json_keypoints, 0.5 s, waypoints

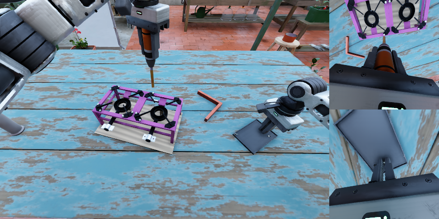R 398 -396 19, -1 0 -100, 97 25 -1, 6. L 519 45 275, 0 0 -100, 62 78 0, 34. Base. Head 0 50. Camera 117 0 476, 64 0 -77, 0 -100 0
{"right": {"points": [399.2, -395.3, 138.9, 385.2, -399.1, 19.0, 410.7, -392.4, 18.7]}, "left": {"points": [518.3, 45.0, 395.1, 535.5, 65.9, 275.1, 501.8, 23.6, 275.1]}, "base": [0.0, 0.0, 0.000], "head": [-0.001, 0.871]}

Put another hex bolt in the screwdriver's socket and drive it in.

{"right": {"points": [398.9, -395.9, 136.4, 381.6, -400.5, 16.5, 413.8, -392.0, 16.2]}, "left": {"points": [518.1, 45.1, 396.2, 532.3, 62.1, 276.2, 504.7, 27.5, 276.2]}, "base": [-0.1, 0.0, 0.000]}
